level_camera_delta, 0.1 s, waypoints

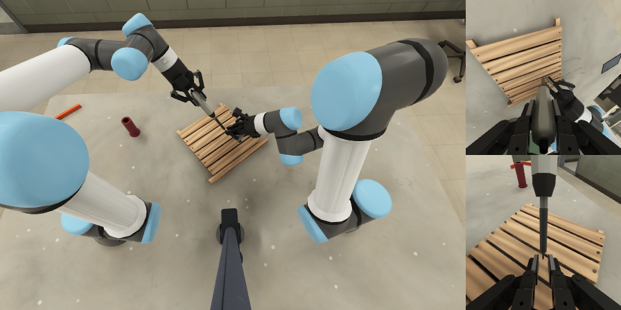R -8 762 499, -72 64 26, 33 0 94, 15. L -127 619 543, 51 84 -18, 80 -38 47, 27. Camera 844, 0 89 45, 100 0 0

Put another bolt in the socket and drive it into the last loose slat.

R535466494500500500500 L481480502500501499490
